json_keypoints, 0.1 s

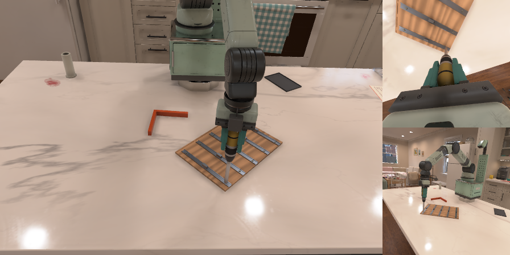R 610 49 156, 3 1 -100, 22 98 1, 31. Camera 1155 -93 649, -78 5 -62, 3 100 4
{"arm": {"points": [606.4, 48.5, 276.0, 604.6, 24.8, 155.6, 615.7, 74.2, 156.4]}}

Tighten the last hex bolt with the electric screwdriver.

{"arm": {"points": [606.8, 48.8, 272.2, 608.2, 39.0, 152.1, 612.6, 58.5, 152.3]}}
